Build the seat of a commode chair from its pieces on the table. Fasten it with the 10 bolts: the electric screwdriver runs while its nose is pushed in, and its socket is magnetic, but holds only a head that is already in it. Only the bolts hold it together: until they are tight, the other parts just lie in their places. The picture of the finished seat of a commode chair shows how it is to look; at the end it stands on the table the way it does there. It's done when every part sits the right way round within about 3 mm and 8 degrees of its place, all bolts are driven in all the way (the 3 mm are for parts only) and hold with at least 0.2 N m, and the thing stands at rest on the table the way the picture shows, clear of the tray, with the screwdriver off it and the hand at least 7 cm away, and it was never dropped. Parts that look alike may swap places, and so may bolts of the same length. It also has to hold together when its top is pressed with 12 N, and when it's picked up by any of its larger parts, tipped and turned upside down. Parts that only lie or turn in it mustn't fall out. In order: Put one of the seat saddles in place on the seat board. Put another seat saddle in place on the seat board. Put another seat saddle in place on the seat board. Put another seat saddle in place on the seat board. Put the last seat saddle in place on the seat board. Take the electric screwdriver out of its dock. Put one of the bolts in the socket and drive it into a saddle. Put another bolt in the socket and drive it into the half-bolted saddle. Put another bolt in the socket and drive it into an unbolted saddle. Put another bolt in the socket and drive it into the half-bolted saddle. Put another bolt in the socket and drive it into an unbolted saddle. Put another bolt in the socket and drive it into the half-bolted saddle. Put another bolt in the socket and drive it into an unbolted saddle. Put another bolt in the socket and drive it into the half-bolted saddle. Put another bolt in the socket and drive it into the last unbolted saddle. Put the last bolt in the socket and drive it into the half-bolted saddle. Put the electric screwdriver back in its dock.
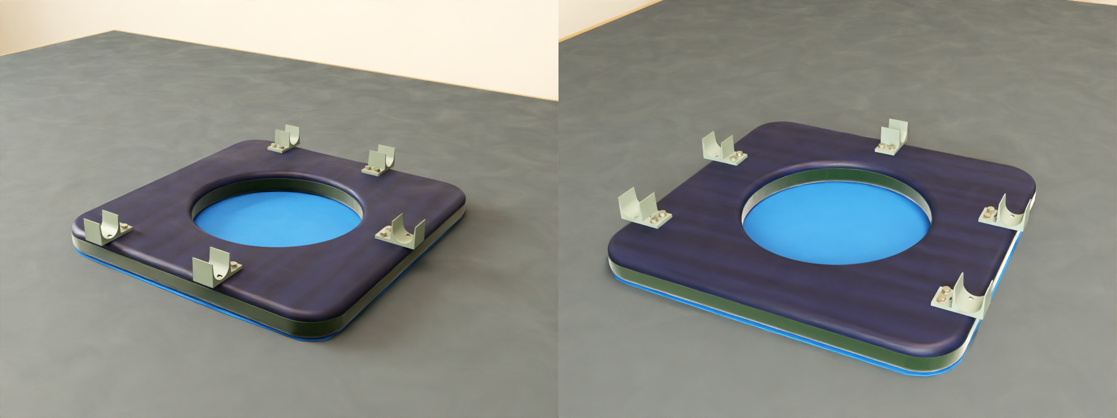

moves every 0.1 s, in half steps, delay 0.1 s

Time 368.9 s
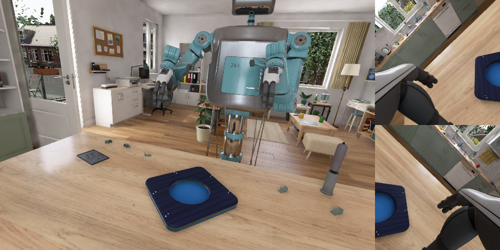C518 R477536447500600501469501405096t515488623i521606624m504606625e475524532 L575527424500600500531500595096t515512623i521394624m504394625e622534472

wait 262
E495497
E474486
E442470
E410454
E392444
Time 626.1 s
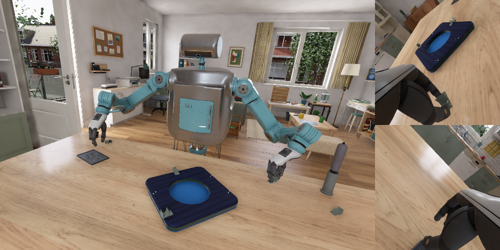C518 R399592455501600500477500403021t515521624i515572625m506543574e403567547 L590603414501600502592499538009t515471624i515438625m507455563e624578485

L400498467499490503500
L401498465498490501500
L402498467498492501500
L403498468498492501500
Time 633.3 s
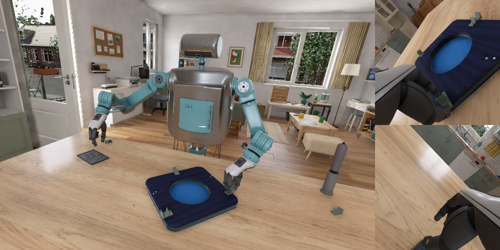C518 R399592455501600500477500403021t515521624i515572625m506543574e403567547 L552612406499600498589501546009t516471624i515438625m507455563e603587476

hold
L502502499
L500502500
hold
L499504498
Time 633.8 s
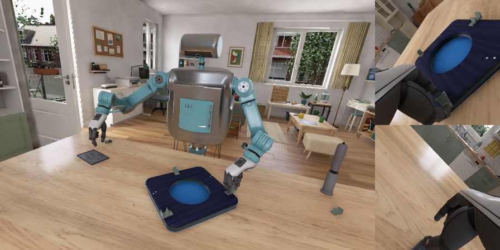C518 R399592455501600500477500403021t515521624i515572625m506543574e403567547 L552612406499600498589501546009t516471624i515438625m507455563e603587476

hold
hold
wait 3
Le592440470
hold
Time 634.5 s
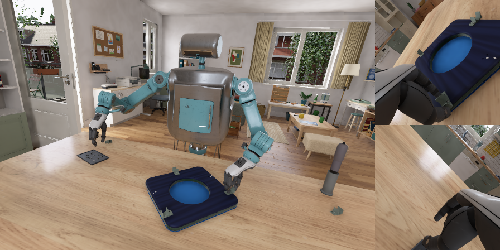C518 R399592455501600500477500403021t515521624i515572625m506543574e403567547 L551612406500600498589501546010t516473625i516440625m507455563e610583474

L503504501i501505498
hold
hold
hold
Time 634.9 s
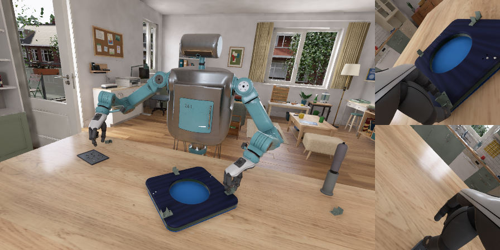C518 R399592455501600500477500403021t515521624i515572625m506543574e403567547 L552612406500600498589501546009t516471624i516439625m507455563e615579472

hold
hold
hold
hold
hold
hold
hold
hold
hold
hold
hold
hold
hold
hold
hold
hold
hold
Lt501492498
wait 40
Lt502492498
hold
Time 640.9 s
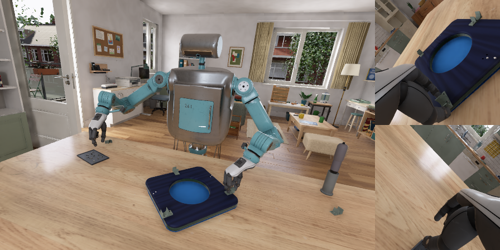C518 R399592455501600500477500403021t515521624i515572625m506543574e403567547 L552612406500600498589501546009t516471624i516439625m507455563e615579472

hold
hold
hold
hold
Lt501492498
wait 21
E502500
E517500
E540500
E558500
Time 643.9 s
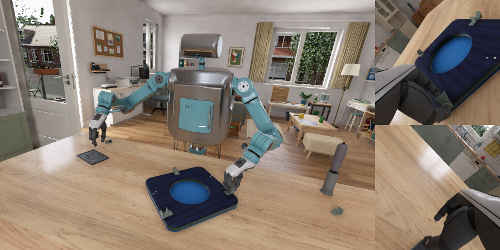C518 R399592455501600500477500403021t515521624i515572625m506543574e403567547 L552613406500600498589501546009t516471624i516439625m507455563e615579472

E556500
E537500
hold
hold
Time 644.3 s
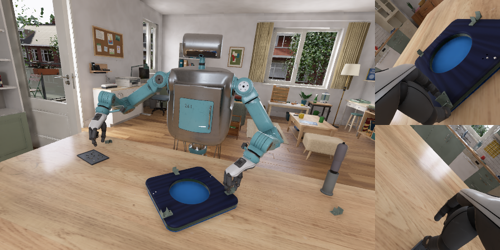C518 R399592455501600500477500403021t515521624i515572625m506543574e403567547 L552613406500600498589501546009t516471624i516439625m507455563e615579472

hold
Lt500491498
hold
hold
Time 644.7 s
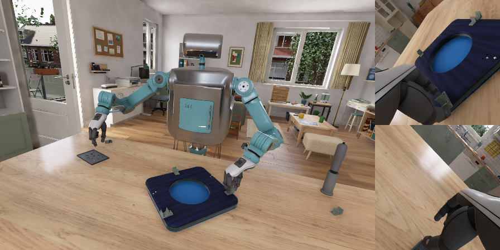C518 R399592455501600500477500403021t515521624i515572625m506543574e403567547 L552613406500600498589501546009t516471624i516439625m507455563e615579472

Li501506499
hold
hold
Lt501492498
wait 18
Lt501496499i500503499
Lt500501500i500499500
hold
Lt500501500i500498500
Lt500502500i500497500
Lt500503500i500496500
Lt500505500i500492500m500501505
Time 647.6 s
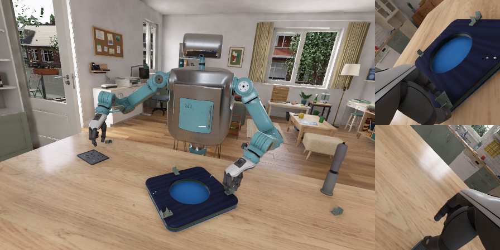C518 R399592455501600500477500403021t515521624i515572625m506543574e403567547 L552613406499600498589501546014t516474624i516437625m507455563e615580472

Lt499502500i499491501m500502507
Li499492501m500501508
Lt500499500m500500506
Li500499500m499499504
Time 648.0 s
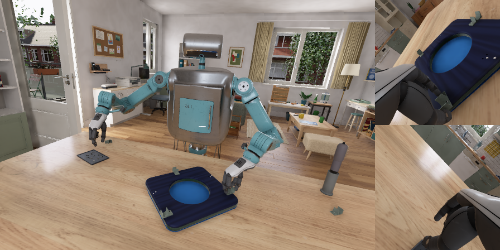C518 R399592455501600500477500403021t515521624i515572625m506543574e403567547 L552613406499600498589501546020t515476624i515427626m507457571e615580472

Li500503500
L500496500m500500502
L500492498
L502480498m500500501
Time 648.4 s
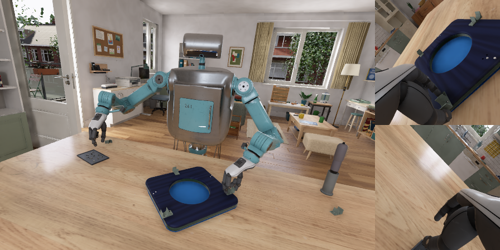C518 R399592455501600500477500403021t515521624i515572625m506543574e403567547 L552612406499600498589501546018t515476624i515430626m506457574e615579472

L502466498500498500500t500501500
L509458491500490500500t500503500i500498500
L521458477500480500500
L536468458500466500500
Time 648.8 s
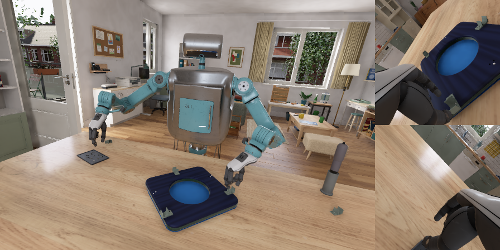C518 R399592455501600500477500403021t515521624i515572625m506543574e403567547 L554604404500600498585501553021t515478624i515428626m506457574e616577470

L550482442500452500500
L560494434500442500500
L570500432500436500500
L577502435500432500500
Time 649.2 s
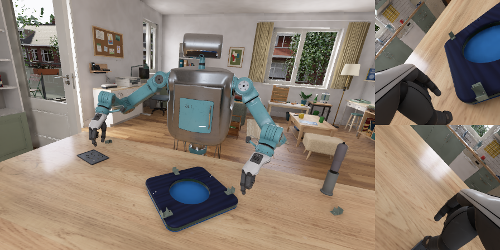C518 R399592455501600500477500403021t515521624i515572625m506543574e403567547 L566602391500600499558501581022t515479624i515428626m506457574e615577468

L584502442500432500500
L589500450500432500500
L594498457500432498500
L598500466500430498500
